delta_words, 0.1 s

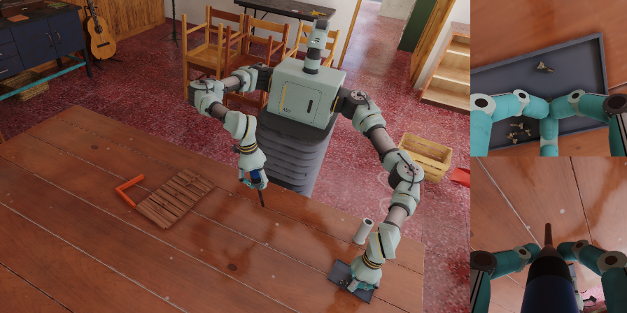R 141 773 788, 30 95 -7, 94 -29 16, 21, tips 0 -18 146, 17 9 146, -17 8 146. L 496 996 543, 0 100 -1, 93 0 -36, 1, tips 0 9 131, 7 -4 130, -7 -4 130. Base. Camera 997, 5 64 77, 100 -8 0

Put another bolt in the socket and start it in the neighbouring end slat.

R up 1 close 15t498519490i472488482m528484480 L down 3 away 1 tipaway 0 close 1t500499500i498501499m502501499 B500500500
